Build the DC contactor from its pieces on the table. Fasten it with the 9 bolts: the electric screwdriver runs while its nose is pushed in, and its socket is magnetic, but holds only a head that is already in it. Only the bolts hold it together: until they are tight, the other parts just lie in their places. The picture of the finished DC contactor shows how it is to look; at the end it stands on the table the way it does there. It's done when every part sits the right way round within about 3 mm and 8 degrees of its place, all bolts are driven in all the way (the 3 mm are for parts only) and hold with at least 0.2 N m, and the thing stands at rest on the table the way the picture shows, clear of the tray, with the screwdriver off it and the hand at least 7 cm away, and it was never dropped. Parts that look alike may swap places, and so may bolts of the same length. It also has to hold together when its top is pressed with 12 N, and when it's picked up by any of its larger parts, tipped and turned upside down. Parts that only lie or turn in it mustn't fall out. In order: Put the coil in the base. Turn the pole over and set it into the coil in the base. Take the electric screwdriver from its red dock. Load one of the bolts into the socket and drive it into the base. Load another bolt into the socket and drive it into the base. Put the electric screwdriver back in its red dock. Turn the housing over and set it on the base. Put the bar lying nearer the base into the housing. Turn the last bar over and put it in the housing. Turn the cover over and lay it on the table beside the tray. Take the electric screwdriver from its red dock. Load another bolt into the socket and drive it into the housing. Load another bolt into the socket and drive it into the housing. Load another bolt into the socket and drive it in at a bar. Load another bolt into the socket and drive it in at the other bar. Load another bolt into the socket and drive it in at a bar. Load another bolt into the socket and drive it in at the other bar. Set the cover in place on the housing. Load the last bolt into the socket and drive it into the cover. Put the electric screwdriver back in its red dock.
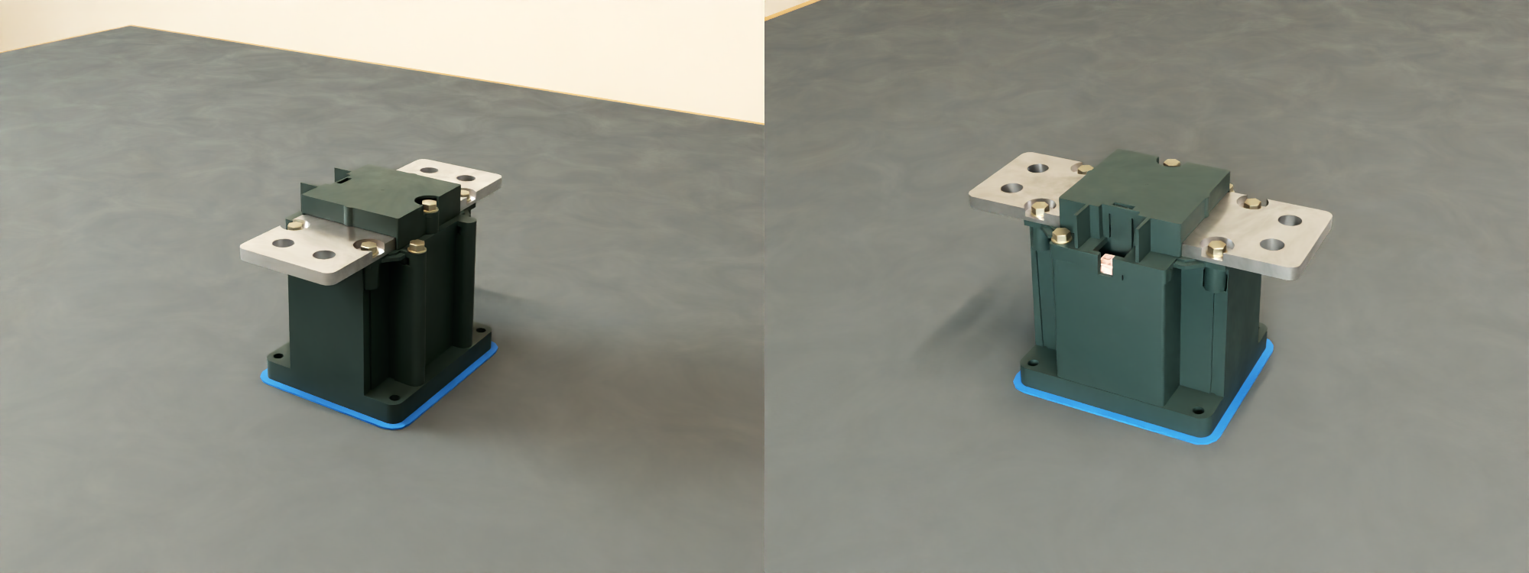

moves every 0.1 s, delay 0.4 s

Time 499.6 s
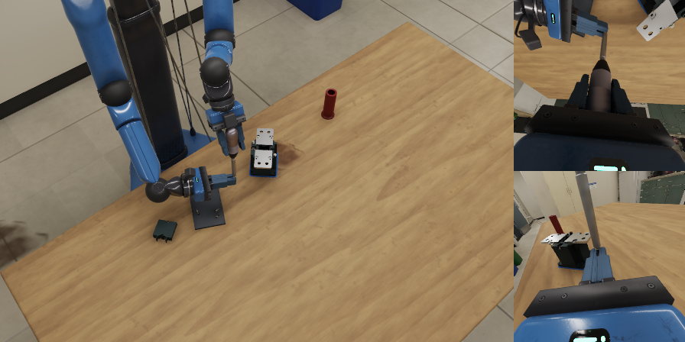C554 R481820471596512524524499403003e394771517 L483782467518589458592500540039e470765564

L499503501
hold
L499501501
L500499501
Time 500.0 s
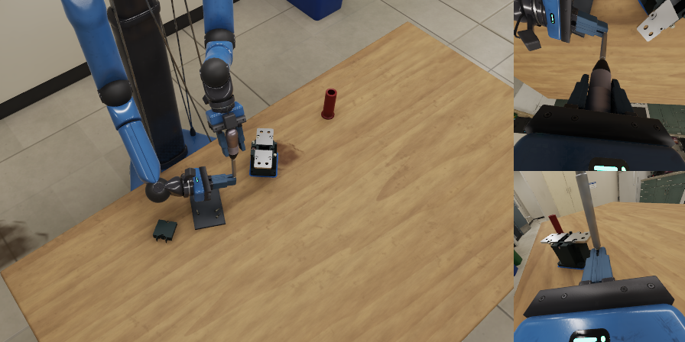C554 R481820471596512524524499403003e394771517 L483783467519589458591500540039e470765564

L500498500
hold
hold
hold
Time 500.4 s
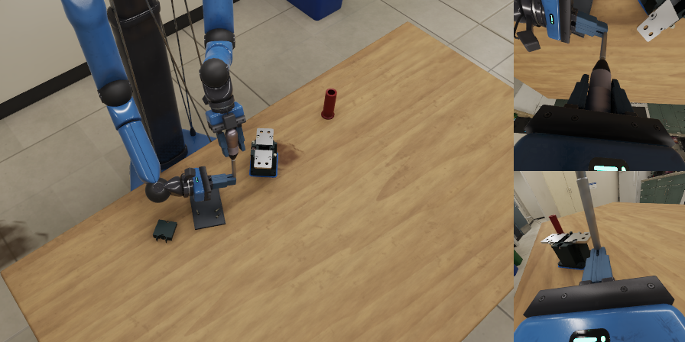C554 R481820471596512524524499403002e394771517 L483783467519588457591500540039e470765564

hold
hold
hold
hold
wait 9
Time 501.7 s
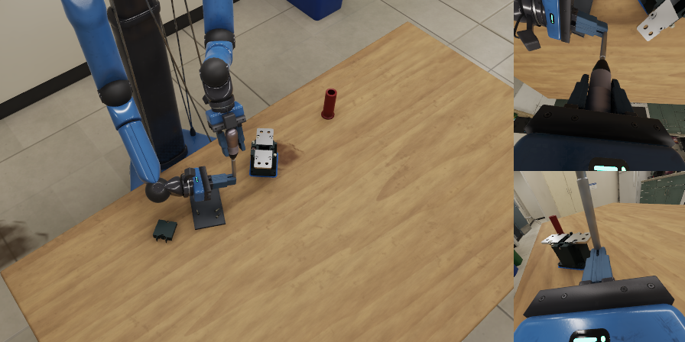C554 R481820471596512524524499403002e394771517 L483782467519589457592500540039e470765564

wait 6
R500499500500500500514
R500499500500500500509
hold
hold
hold
hold
L499498501
R497500500 L499496501
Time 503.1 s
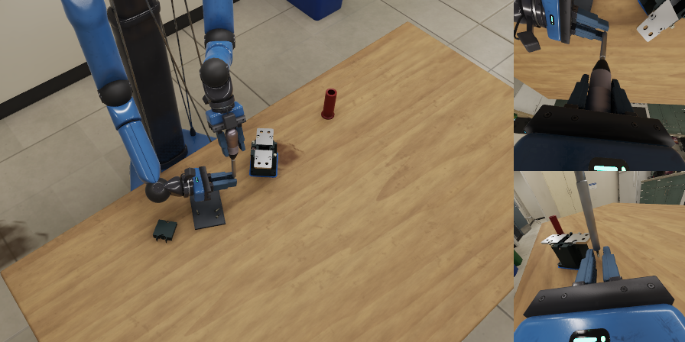C554 R482820471596512524524499403016e394771517 L483783467518589458592500540039e470765564

R493500499 L500494501
R490499498498500500500 L502491502
R488499497494498500500 L505488504
R489500497487495501500 L512488510
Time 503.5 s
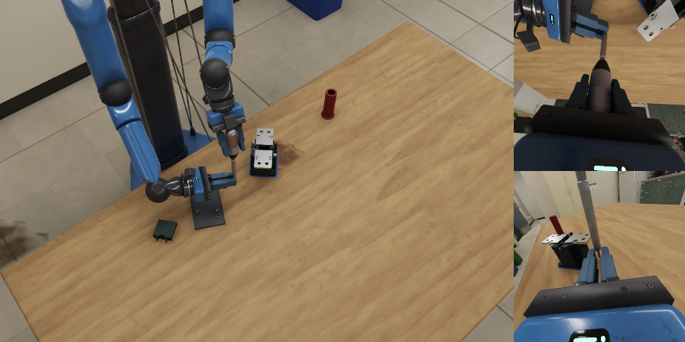C554 R481820471596512524524499403011e394771517 L483782467518589457592500540039e470765564

R493501497481493501500 L520491516
R497502499475491500500 L528494522
R499503499471489500500 L534497525
R500504499470488501500 L536498526
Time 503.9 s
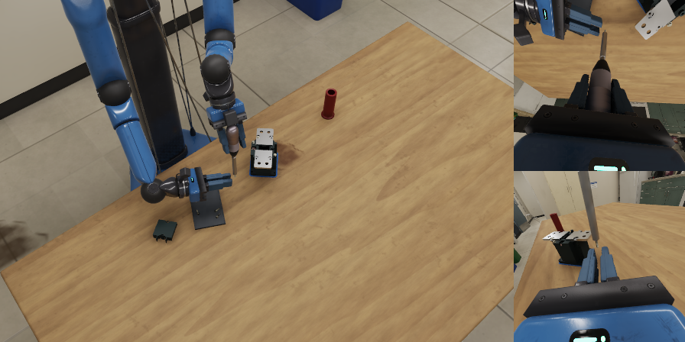C554 R477820470596513525526495403011e393771517 L484779468518589457592500540039e470765564

R500503499470487501500 L534499526
R499503499471486500500 L528502522
R498503498471485500500 L522505517
R498503498472484500500 L514509510
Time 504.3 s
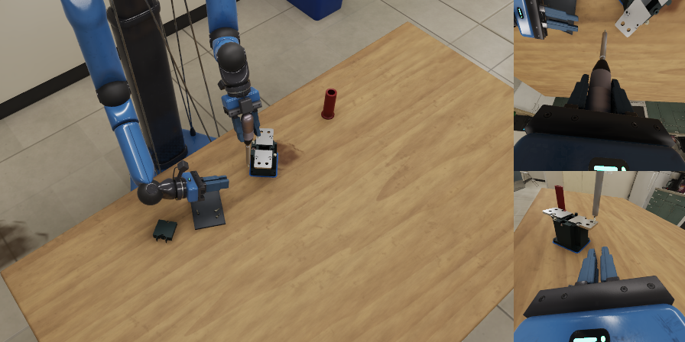C554 R475821469592524531538462416011e393771516 L495777477518589457592501540039e474767569

R498504499473483500503 L506512505
R498504498473482500500 L501510502
R499503498473481500500 L500505501
R499503498474481500496 L500502501
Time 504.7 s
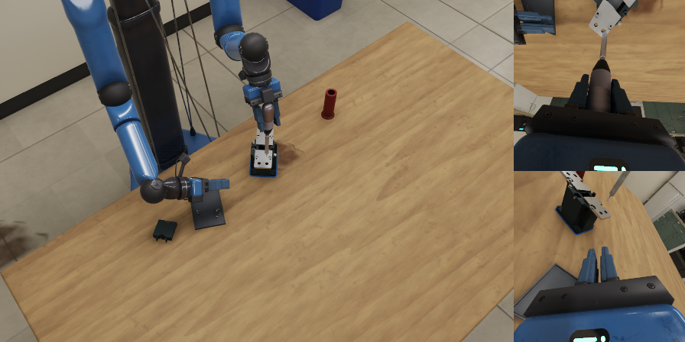C554 R475822468585540535553430451011e394771515 L508778487518589457592501540039e477769576

R498503497475480500500 L500500501
R498503498475479500500
R498503498476478501504
R498503497477478501500
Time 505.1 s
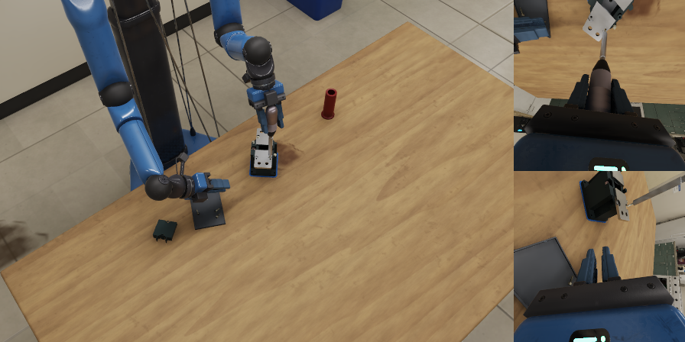C554 R474824467574555537560420500014e396770514 L510783488518589457592500540039e477770579

R498503496478477501500
R498503497479476502500
R498502497479475502500
R498502497480475502500
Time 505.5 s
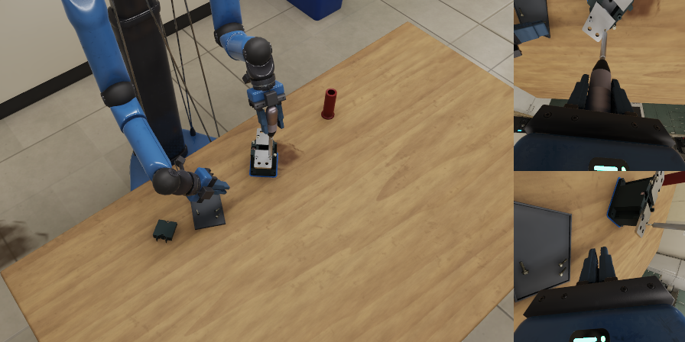C554 R474826466562570535552429548008e398770513 L510783488518589457592500540039e477770579

R498503497481474503500
R498503497482473504500
R497502496483473504500
R498502496484473505500
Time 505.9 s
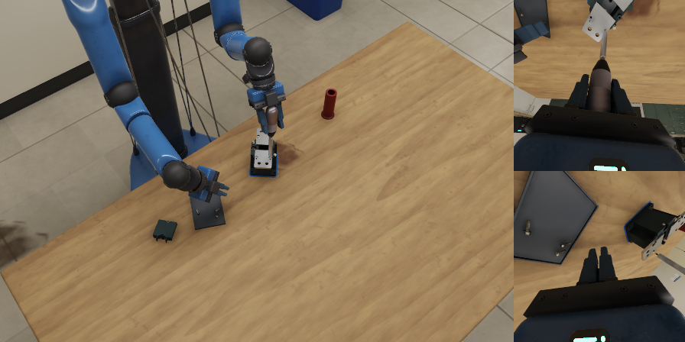C554 R473827464548582530528453584008e400769512 L510783488518589457592500540039e477770579

R498502497485472506503
R497502496487471507503
R497502496488472507503
R498504496490476506503
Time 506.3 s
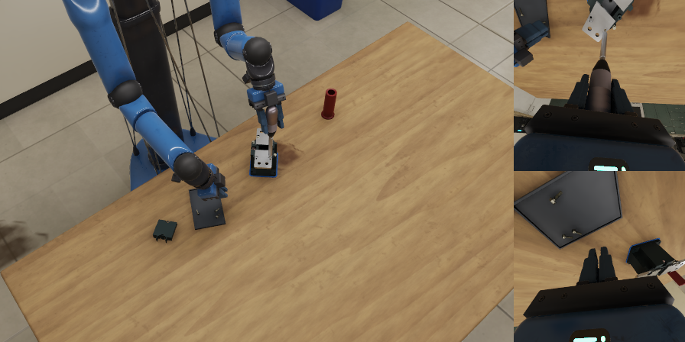C554 R472828462533592522491480597008e403769512 L510783488518589457592500540039e477770579

R498509496492481506503
R498514497495487504497
R499516499498493502500
R500512500
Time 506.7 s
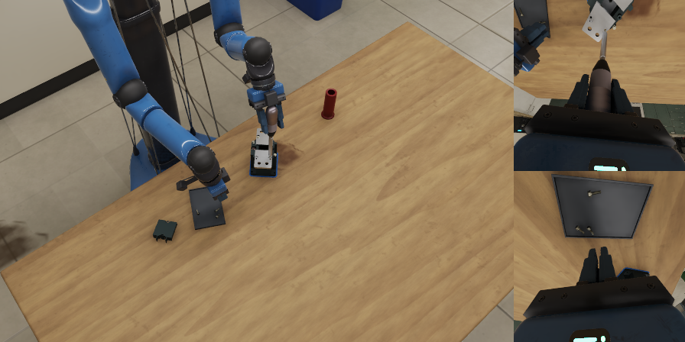C554 R472829461515598512450497587008e407768511 L510783488518589457592500540039e477770579

R500507501499500500505
R500504501
hold
hold
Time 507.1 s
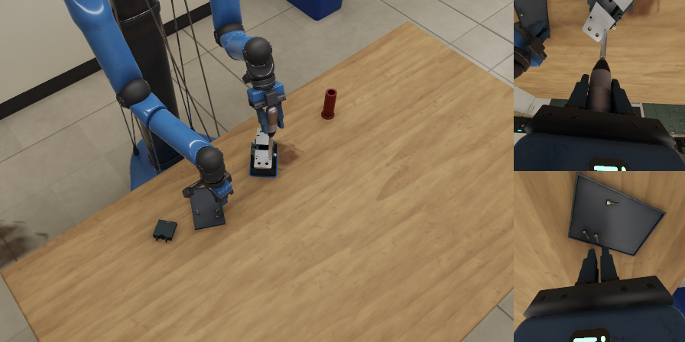C554 R471835459507600507433499574011e410767510 L510783488518589457592500540039e477770579

hold
hold
hold
hold
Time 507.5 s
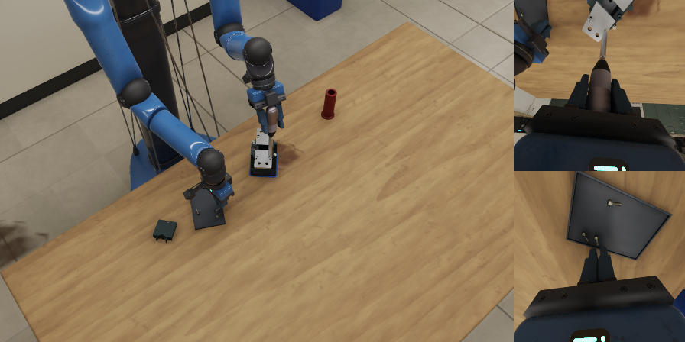C554 R471837460507600506433500574006e410767510 L510783488518589457592500540039e477770579

hold
hold
hold
hold
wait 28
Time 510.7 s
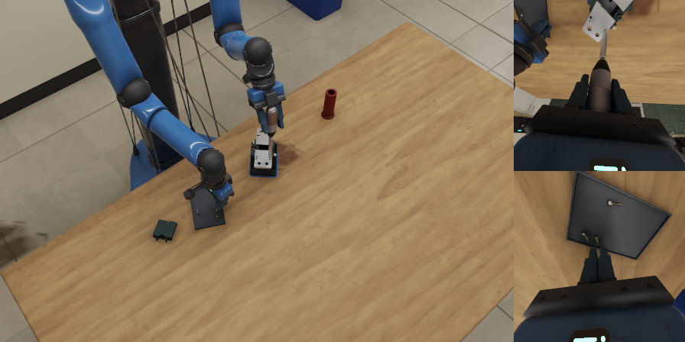C554 R471837460507600506433500574006e410767510 L510783488518589457592500540039e477770579

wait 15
R499501499
R498502498 L499500500
R497502498 L499501500
R497503498 L500501501
R497504499 L500500501
R498503499 L500500500
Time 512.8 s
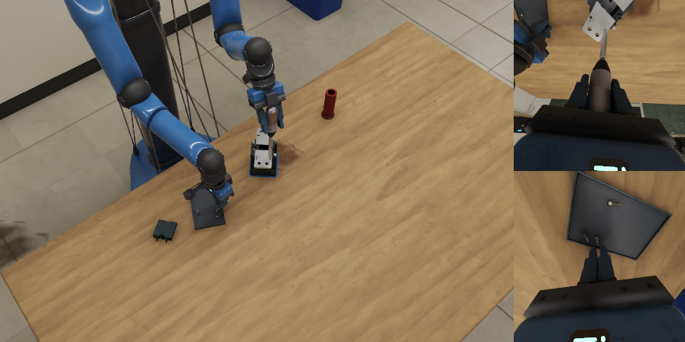C554 R471838459507600506433500574006e410767510 L510783488518589457592500540039e477770579

R499503499 L500501500
R500504500 L499501500
R498503500 L499501501
R497501499
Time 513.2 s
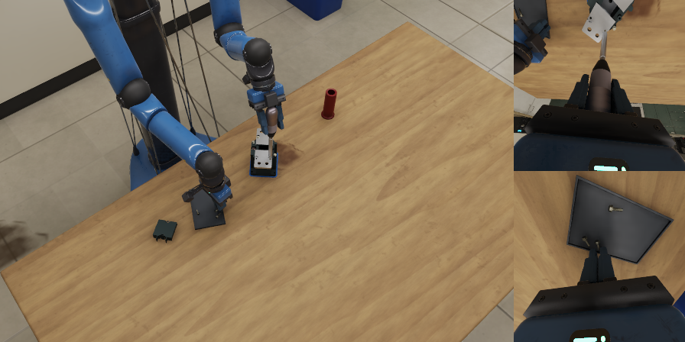C554 R470839458507600506433500574006e409767510 L510784488518589457592500540039e477770579

R496500498
R496499498
R495499498 L500499500
R495500497
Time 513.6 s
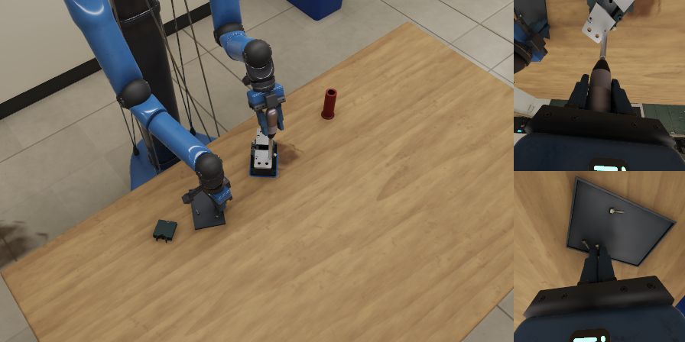C554 R469841458507600506433500574006e409767510 L510785488519588457591500540039e476770580

R496500498
R497499498
R497500498
R497501498499500501500
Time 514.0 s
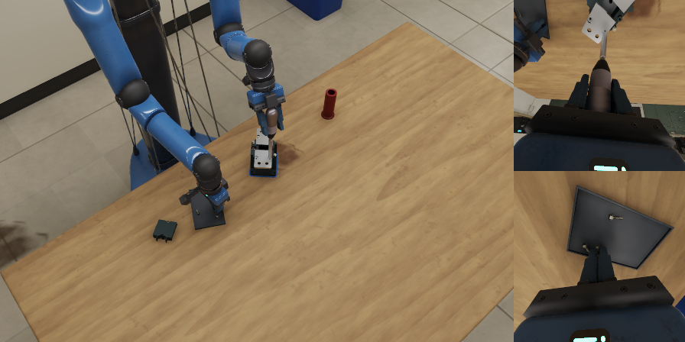C554 R468841457507600506433500574006e409767510 L510785488518589457592500540039e476770580

R496501498498500503500
R496502498498500503500
R497502498498500502500
R497501498497500502500
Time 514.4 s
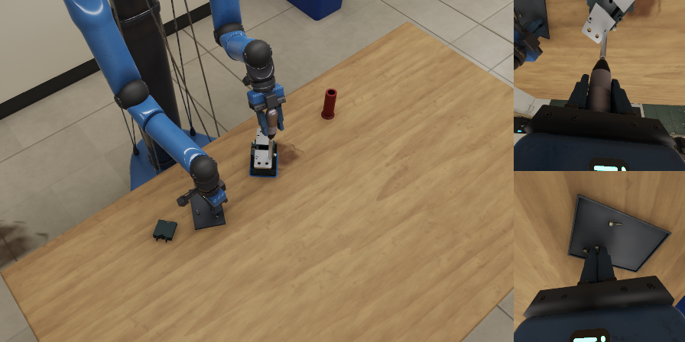C554 R466841456507600506433500574006e408767510 L510785488518589457592500540039e476770580

hold
hold
R500500500500500500494
hold
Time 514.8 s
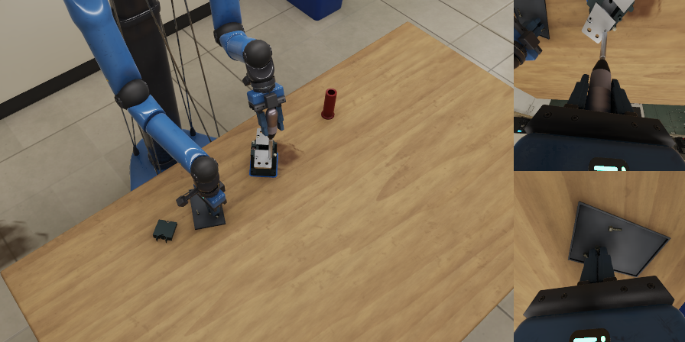C554 R465842455503600503433499574006e408767510 L510785488518589457592500540039e476770580

hold
hold
hold
hold
hold
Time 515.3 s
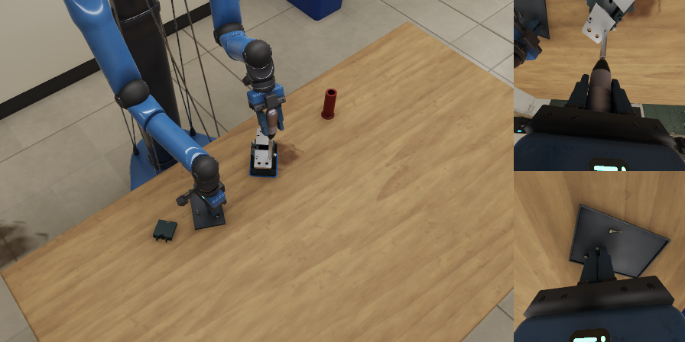C554 R464842455502600502433500574006e408767510 L510785488518589457592500540039e476770580

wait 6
L500501500
L500503500
L500503501
L500502501
L500502501
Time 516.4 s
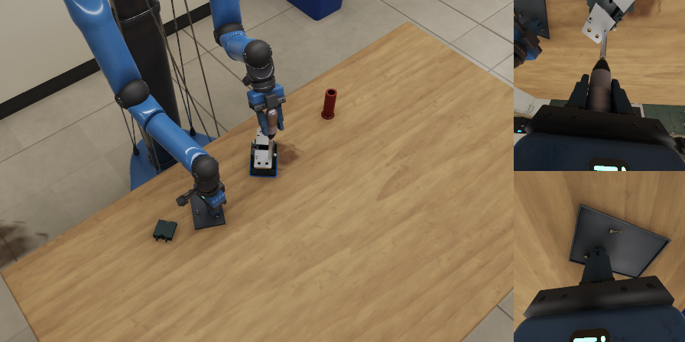C554 R464842455502600502433500574003e408767510 L510785488518589457592500540039e476770580

L500503501
L500504500
L500505500
R500500500
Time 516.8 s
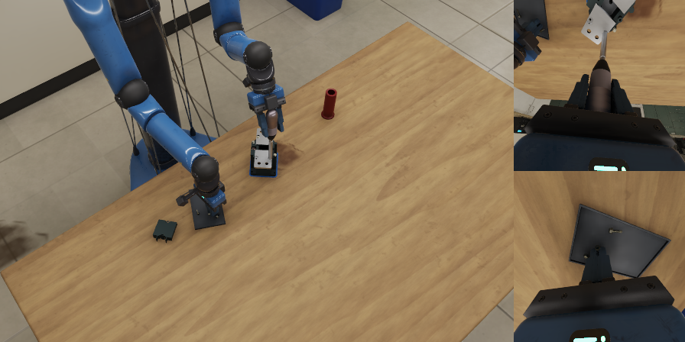C554 R464842455502600502433500574003e408767510 L510786488518588457592501540039e476770580

L500504500
hold
hold
L499504501
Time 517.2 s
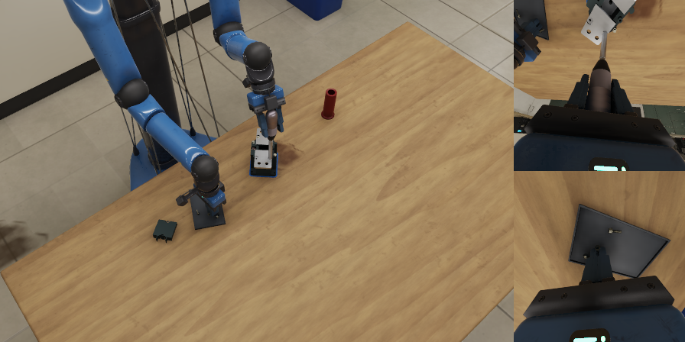C554 R464842455502600502433500574003e408767510 L510787488518588457591501540039e476770581

hold
L500504500
hold
hold
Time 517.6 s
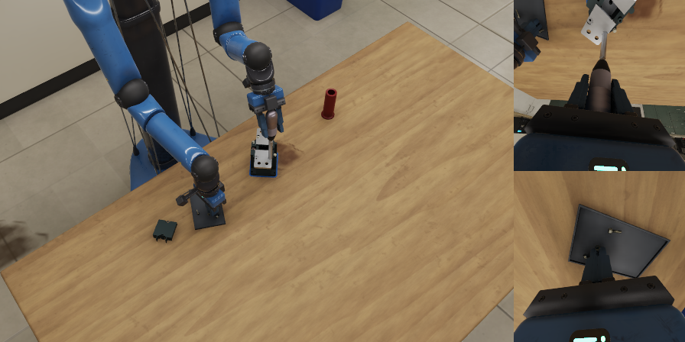C554 R464842455502600502433500574003e408767510 L510787488519588457591500540039e476770581

L500504501
hold
hold
hold
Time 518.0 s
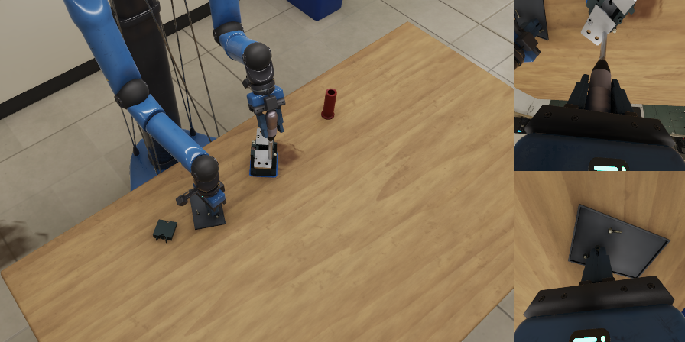C554 R464842455502600502433500574003e408767510 L510787488519588457591500540039e476770581

L500504500
hold
L500504500
hold
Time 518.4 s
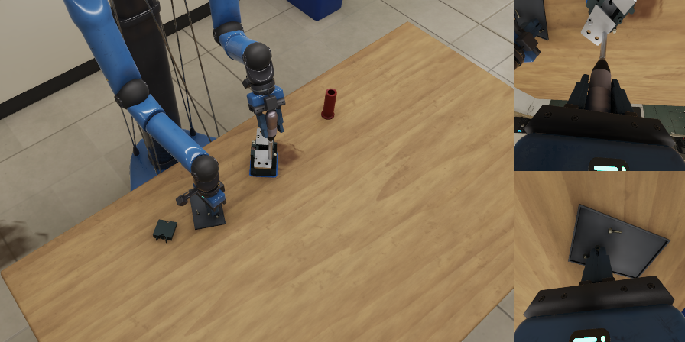C554 R464842455502600502433500574003e408767510 L510787488519588457591500540039e476770581

L500504501
hold
hold
L500504500
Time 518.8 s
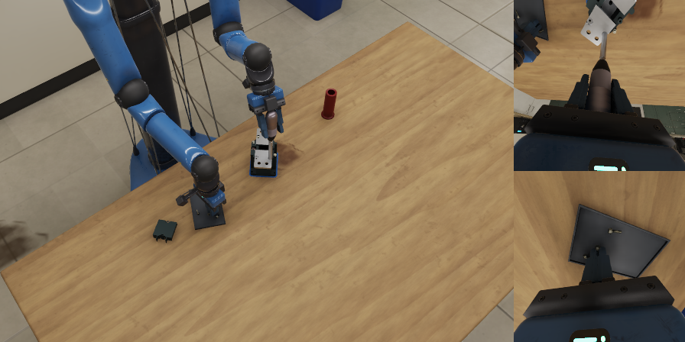C554 R464842455502600502433500574003e408767510 L510788488519588457591500540039e476770581

hold
hold
L500504500
hold
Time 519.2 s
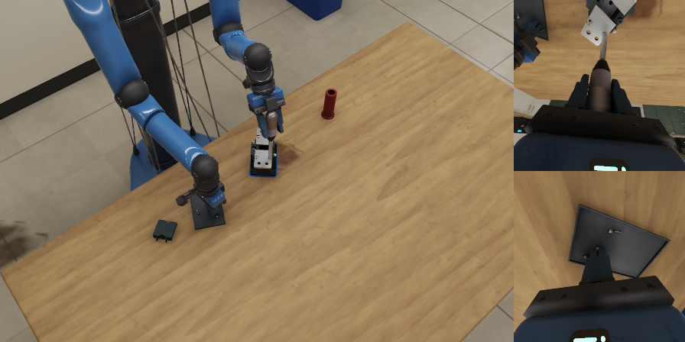C554 R464842455502600502433500574003e408767510 L510788488519588457591500540039e476770581

hold
hold
L500504500
hold
